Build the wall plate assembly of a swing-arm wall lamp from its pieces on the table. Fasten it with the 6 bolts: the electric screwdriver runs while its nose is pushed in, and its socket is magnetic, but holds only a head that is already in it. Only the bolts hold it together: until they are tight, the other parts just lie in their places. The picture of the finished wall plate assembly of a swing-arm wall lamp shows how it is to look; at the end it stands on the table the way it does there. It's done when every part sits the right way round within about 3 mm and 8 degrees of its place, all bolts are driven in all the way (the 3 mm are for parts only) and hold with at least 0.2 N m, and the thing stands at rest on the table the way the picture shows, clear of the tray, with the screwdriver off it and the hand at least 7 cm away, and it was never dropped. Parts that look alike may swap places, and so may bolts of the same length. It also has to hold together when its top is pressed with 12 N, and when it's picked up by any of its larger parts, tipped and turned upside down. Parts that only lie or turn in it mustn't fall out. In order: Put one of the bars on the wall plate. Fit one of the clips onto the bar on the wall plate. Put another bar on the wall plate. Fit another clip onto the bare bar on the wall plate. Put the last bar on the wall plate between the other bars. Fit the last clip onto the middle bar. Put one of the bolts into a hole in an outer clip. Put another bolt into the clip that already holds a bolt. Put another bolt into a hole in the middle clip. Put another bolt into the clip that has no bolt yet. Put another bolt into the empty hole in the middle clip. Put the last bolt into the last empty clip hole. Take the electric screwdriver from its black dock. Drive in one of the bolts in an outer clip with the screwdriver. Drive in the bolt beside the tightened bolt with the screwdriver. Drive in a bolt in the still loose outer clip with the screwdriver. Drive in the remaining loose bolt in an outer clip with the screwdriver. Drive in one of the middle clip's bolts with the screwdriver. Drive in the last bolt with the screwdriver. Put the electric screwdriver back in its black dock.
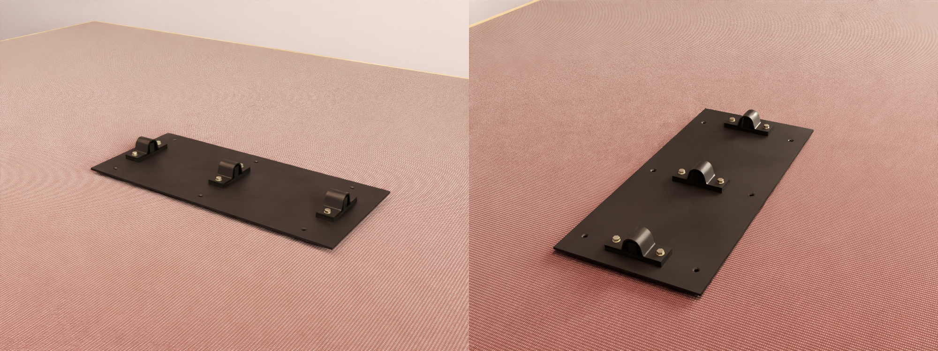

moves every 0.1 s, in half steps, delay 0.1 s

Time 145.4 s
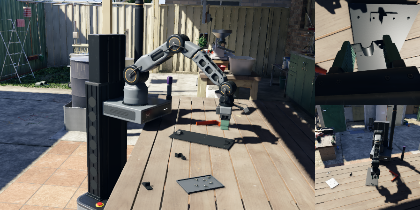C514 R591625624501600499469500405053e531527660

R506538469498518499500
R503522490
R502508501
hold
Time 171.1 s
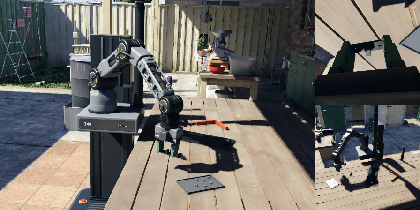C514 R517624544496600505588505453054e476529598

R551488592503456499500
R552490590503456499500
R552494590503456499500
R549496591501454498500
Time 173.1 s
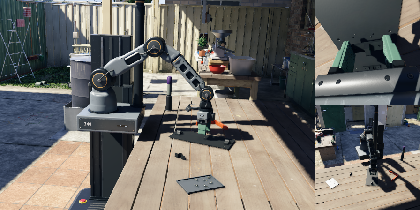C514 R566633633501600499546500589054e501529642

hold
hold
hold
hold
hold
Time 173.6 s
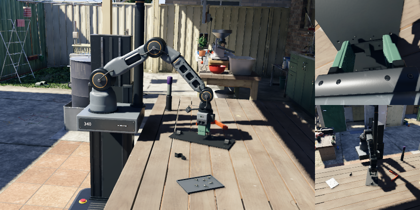C514 R566634632501600499546500589054e501529642

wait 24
R498508499
R494520494501500498500
R493528492
R493526492
R496518495
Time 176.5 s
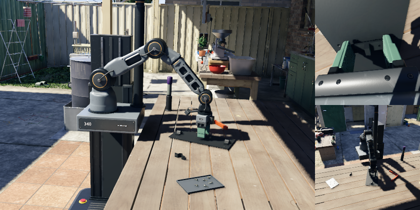C514 R565638631502600500546499589054e502531641

R497512498
hold
hold
R499502502
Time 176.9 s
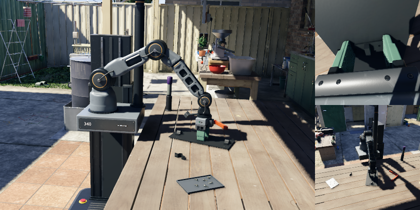C514 R565640631502600500546499589054e503532640

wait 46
R499502502500500500514
R499502502500500500508
hold
hold
hold
hold
hold
hold
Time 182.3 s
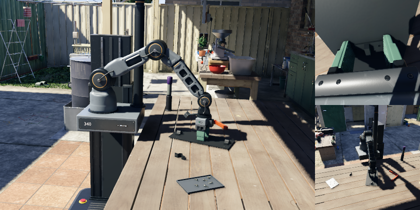C514 R565640631502600500546499589059e503532640

R498500499
R500494500
R500484500500500500484
R499468497500506500500
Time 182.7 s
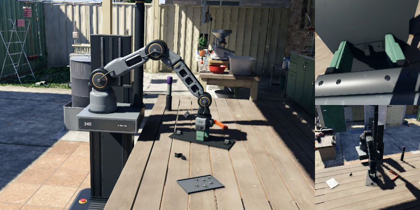C514 R565640631502600500546499589062e503532640

R497454494500516500500
R492454482500538500500
R485462470500560500500
R479470460500570500500
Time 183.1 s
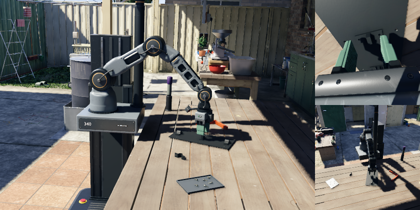C514 R564632629502600500557499582045e499527640

R475474455500572500500
R473480454500572500500
R472486453500572500500
R472488453500570500500
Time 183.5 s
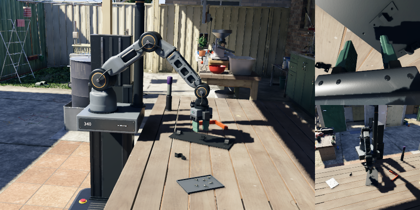C514 R559627620502600499591498542045e495522636

R472490453499570502500
R473490452499572502500
R471492451500572500500
R472494449500572500500
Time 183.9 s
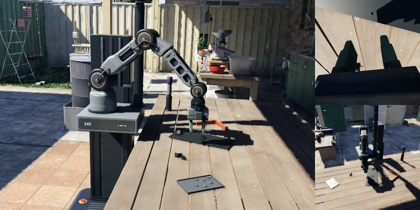C514 R553624610502600498600498490045e491519632

R474494450500572500500
R474498450500572500500
R473500452500570500500
R473500452502570501500
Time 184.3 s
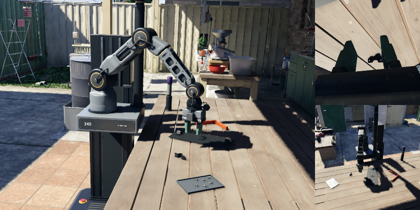C514 R547623599502600498581498441045e488518627

R473498452500572500500
R471500451500572500500
R473502452500572500500
R475506451500572500500
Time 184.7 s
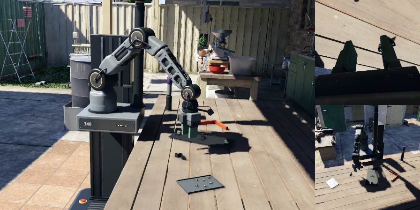C514 R542623589501600499540498408045e485518622

R474508453499570502500
R473510454500570500500
R473512454500572500500
R476518458500572500500
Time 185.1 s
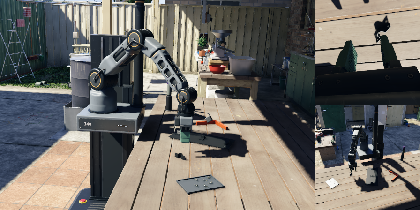C514 R536625579501600499489499401045e483519616

R478524462500570500500
R484532472500558500500
R489538482500546500500
R496532491500526500500
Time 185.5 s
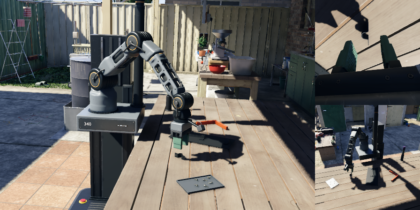C514 R531630571501600499443500418045e483523611

R497520498
hold
R500502500
hold
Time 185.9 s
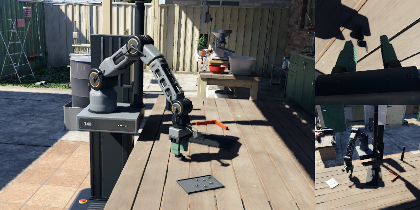C514 R531635570501600499434500425045e484526609

hold
R499500502
hold
R500500500
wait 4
R500502500
R498514503
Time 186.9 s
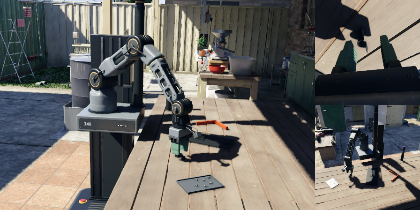C514 R531635570501600499434500425045e484526609

R498528508
R499528506
R501518503
R497504498498500499500
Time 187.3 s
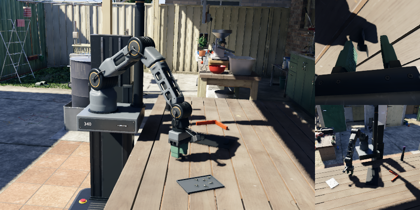C514 R531639571501600499434500425045e485528609

R492496493
R492492491
R493492489
R492492491
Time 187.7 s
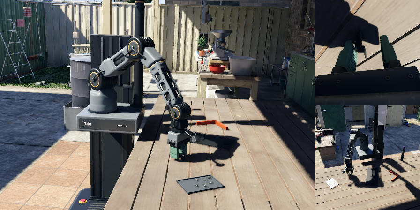C514 R530639569501600499434500425045e485528608

R492492491
R494496494
hold
hold
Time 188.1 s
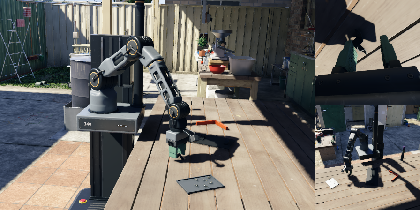C514 R528638568501600499434500425045e484527608

hold
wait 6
R500494500
R499486502500500500524
R499470502500492500500
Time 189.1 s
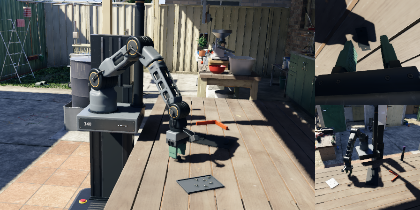C514 R528637568501600499434500425045e484527608

R500452500500478500500
R502446501500460500500
R502454501500442500500
R502468501501432503500
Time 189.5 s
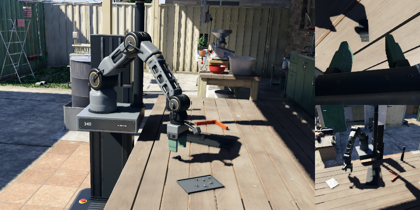C514 R528629568501600498447499415066e481522610

R502480501499430502500
R502490501500428500500
R501496503500428500500
R501502503500430500500
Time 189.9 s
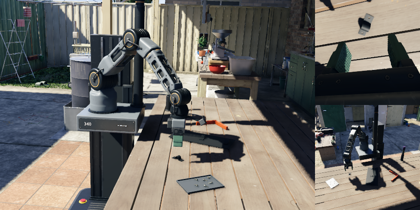C514 R529624568501600498495498400069e480519612

R502508504500430500500
R502516504500430500500
R503526502500430500500
R502538501500438500500
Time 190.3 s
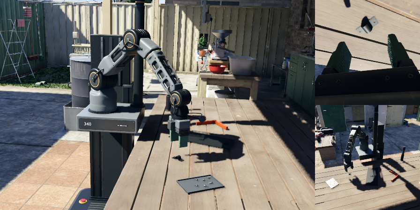C514 R529625569501600498546498411069e480520612

R500550500500450500500
R497546501500468500500
R498528499
R498510499
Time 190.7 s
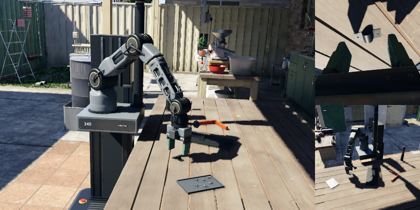C514 R529635569501600499575499434069e483525609

hold
hold
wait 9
R500502500500500500492
R500512500
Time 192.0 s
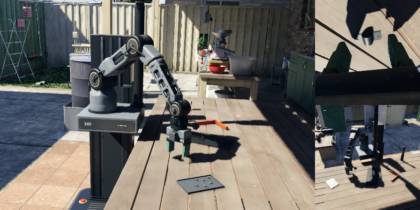C514 R529636569501600498575498434069e484526609

R500524500500502500500
R500528500
R502524501
R502518501
